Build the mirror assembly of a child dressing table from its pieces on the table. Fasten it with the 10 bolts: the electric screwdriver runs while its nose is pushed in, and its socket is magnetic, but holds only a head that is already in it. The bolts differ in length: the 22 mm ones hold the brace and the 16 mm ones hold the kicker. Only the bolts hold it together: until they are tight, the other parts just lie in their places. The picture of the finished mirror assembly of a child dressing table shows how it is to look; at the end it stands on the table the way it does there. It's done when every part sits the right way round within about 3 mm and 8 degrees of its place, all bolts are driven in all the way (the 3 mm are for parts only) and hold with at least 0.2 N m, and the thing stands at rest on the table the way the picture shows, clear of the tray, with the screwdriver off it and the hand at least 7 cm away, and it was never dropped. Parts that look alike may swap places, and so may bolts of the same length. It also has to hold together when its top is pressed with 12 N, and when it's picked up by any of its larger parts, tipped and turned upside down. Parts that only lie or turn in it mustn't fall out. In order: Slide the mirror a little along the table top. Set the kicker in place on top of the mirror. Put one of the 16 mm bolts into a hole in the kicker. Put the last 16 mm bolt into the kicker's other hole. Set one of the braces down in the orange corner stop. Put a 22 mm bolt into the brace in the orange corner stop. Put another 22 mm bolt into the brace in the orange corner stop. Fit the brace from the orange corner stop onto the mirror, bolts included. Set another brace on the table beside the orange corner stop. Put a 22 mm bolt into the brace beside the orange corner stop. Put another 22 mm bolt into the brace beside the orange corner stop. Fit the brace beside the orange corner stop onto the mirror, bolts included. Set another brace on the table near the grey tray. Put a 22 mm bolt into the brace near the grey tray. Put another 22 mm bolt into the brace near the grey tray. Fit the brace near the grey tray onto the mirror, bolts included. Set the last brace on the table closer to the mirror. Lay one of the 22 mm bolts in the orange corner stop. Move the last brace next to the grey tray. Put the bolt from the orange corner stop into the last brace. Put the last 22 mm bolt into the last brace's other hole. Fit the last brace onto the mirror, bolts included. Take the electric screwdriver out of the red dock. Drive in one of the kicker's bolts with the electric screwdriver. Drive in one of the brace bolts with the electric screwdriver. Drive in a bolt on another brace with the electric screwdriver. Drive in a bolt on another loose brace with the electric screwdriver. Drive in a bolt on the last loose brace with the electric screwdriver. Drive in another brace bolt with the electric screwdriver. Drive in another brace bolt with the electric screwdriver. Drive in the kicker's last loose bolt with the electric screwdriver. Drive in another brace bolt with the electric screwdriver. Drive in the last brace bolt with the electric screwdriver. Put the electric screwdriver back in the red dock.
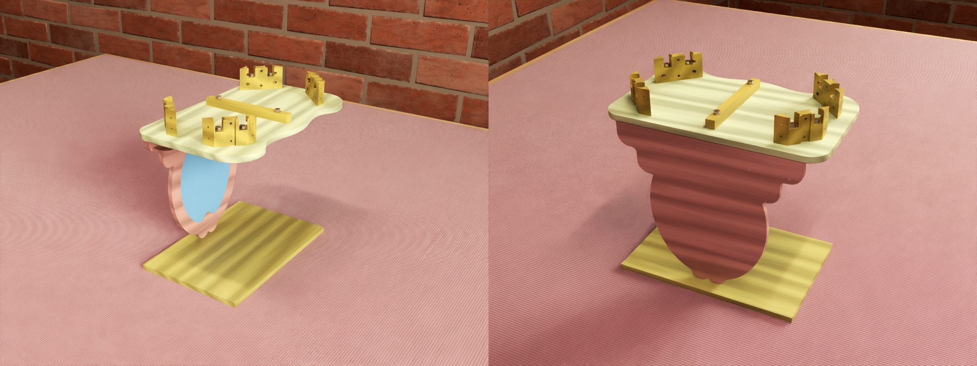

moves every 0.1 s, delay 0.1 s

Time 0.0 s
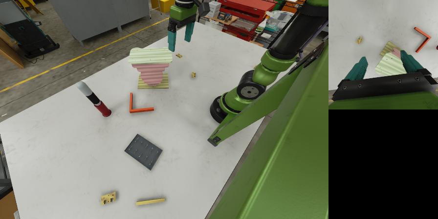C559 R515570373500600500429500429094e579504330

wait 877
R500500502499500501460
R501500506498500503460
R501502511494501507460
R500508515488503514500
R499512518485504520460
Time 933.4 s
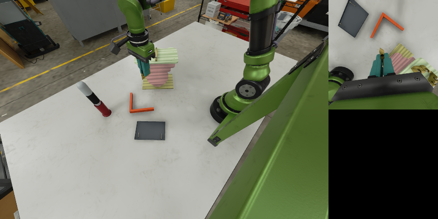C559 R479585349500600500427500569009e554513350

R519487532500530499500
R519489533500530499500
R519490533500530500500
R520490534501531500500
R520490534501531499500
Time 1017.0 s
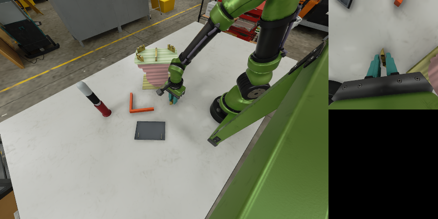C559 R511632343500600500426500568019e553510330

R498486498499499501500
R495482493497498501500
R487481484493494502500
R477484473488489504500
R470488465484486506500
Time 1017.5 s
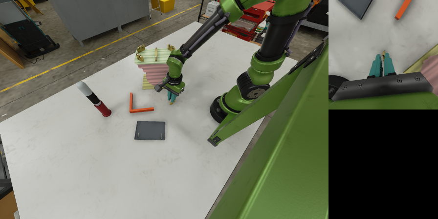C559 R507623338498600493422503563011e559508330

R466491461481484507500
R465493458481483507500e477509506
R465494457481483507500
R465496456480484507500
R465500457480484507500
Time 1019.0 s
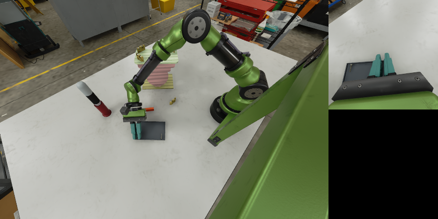C559 R467629288505563423400500493011e520539343

hold
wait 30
R500501500
R500503500
R500505501
R501504501499499500500
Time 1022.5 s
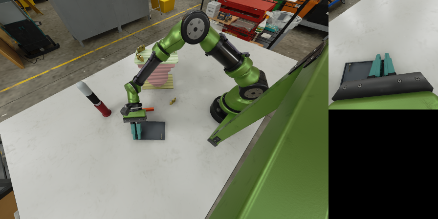C559 R467630288505563423400500493011e520540343

R501502500499497500500
R501500499500497500500
R501501499501497500500
R501502499
R500503500
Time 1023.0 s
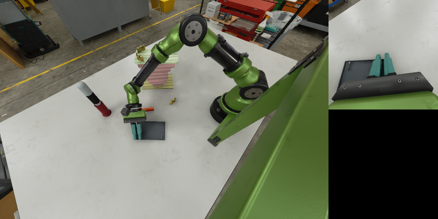C559 R468631289508563423401500490011e519541343

R500502500
R500501500
hold
R500501500500500500497
hold
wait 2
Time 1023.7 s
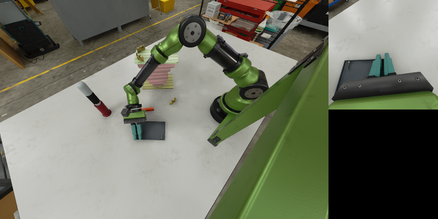C559 R468632288509563423401500489011e518542343

R500501500500500500497
hold
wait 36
R500500500
R500495500
R501489501500499500500
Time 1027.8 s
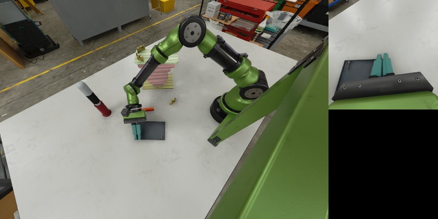C559 R468632288509563423401500489006e518542343

R502483507500494500500
R504481516500488500500
R508483527500480500500
R511487535500473500500
R512491541500470500500
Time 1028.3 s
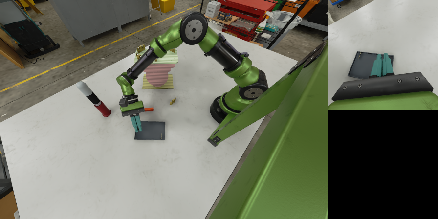C559 R470623297526563427406500467006e519541344

R512494543500470500500
R513498544500469499500
R513501545500469499500
R514503545499469500500
R515504545499469500500
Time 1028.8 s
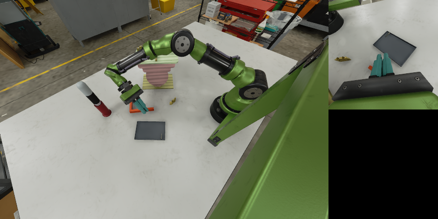C559 R477621321560563452438500422006e514553348

R515507545500469500500
R515510544501470500500
R514513540500471499500
R512515535500474499500
R508516524500482500500
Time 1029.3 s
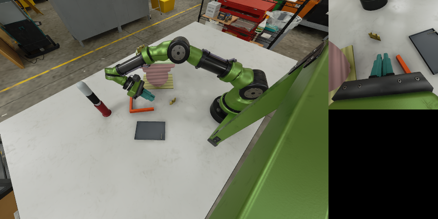C559 R484626344577563489486500401006e512559346

R504516514500490500500
R501514506500495500500
R500510502
hold
hold
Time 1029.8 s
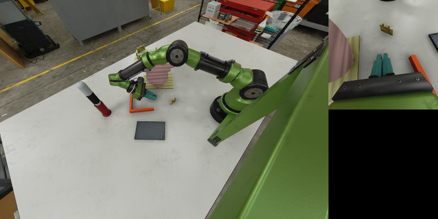C559 R486633349578563500500500400006e511562346

hold
hold
hold
hold
hold
R500500500500500500507
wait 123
R500500500500500500511
R500496500
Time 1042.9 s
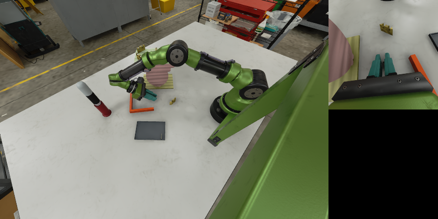C559 R486633349578563500500500400013e511562346

R500491500500500501500
R504488500498496505500
R509488499495490510500
R514488498494486515500
R518489496492484518500
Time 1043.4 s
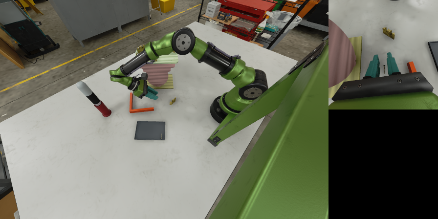C559 R488628349570571504511496401024e515552349

R520491495491482520500
R521492494491482520500e545455514
R522493494491482520500
R522494494491482520500
R522496494492482520500
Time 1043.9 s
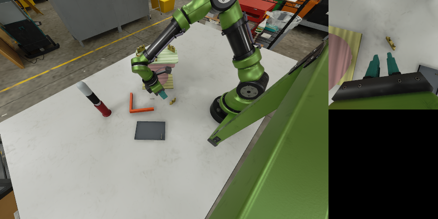C559 R500623346537593509545491411024e537526356

R522497494492482519500
R520499495492483517500
R517501495493485515500
R512506496495490511500
R507511497497494506500
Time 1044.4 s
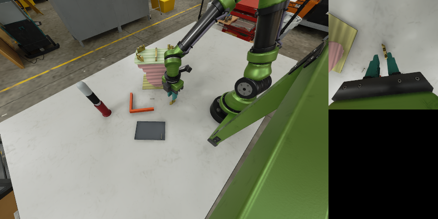C559 R510623343504600502571499430024e562511353

R503512498
R501511500
R500507500
R500503500
hold
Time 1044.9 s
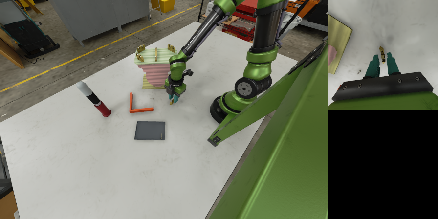C559 R512628343500600500574500433024e562512355

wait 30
R501503500
R501507500
R501509500
R500509500
R500506500
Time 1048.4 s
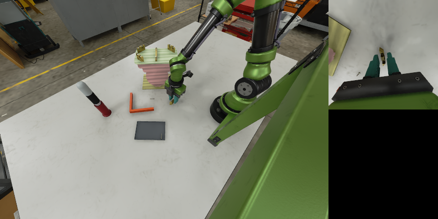C559 R512630343500600500574500432024e560513356

hold
hold
R500500500500500501494
hold
hold
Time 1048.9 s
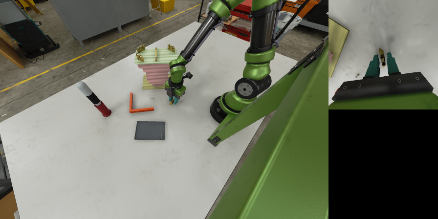C559 R512632343500600500574500432024e559514356

R500500500500500500494
hold
R500500500500500500495
hold
R500500500500500500497
